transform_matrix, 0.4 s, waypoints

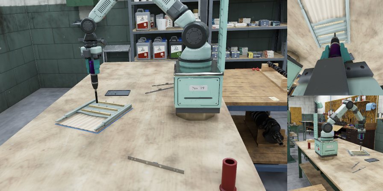R 502 -16 978, 0 0 -100, 94 -35 0, 34. Camera 81 1213 1284, 13 -93 -33, -99 -12 -5
matrix: 0.350 0.937 0.002 0.502 0.937 -0.350 0.004 -0.016 0.004 0.000 -1.000 0.978; gripper: 0.034

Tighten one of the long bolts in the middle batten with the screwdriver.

matrix: 0.350 0.937 0.001 0.499 0.937 -0.350 0.002 -0.022 0.002 0.000 -1.000 0.972; gripper: 0.024
